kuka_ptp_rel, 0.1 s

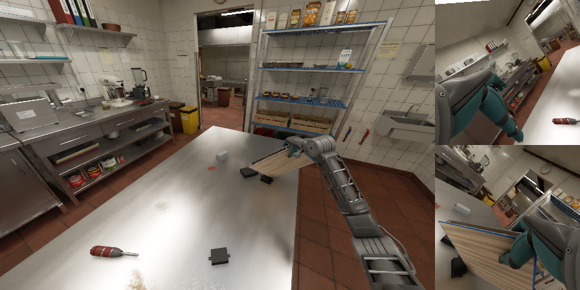R joints -9 55 53 97 38 -69 0, 411 -789 1042, 22 -35 -91, 79 -48 38, 18, tips 16 24 124, 21 59 125, 3 56 124, -12 54 121. L joints 148 68 -126 117 81 -39 37, 569 240 1212, 47 -17 -87, -80 32 -50, 96, tips 15 12 123, 22 -106 124, 4 -106 125, -12 -107 122. Torso joints 276. Base. Head -46 30. Camera 223 -65 1465, 60 -62 -50, -71 -70 0

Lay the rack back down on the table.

R: PTP_REL {A1 0.32, A2 0.30, A3 -0.87, A4 -0.08, A5 -0.26, A6 0.13, A7 0.70}
R: GRIP(3.3)
L: PTP_REL {A1 0.04, A2 0.09, A3 -0.01, A4 0.04, A5 0.04, A6 -0.06, A7 -0.09}
L: GRIP(95.6)
SET_base({forward -5.1, left -1.3, turn_left -0.02})
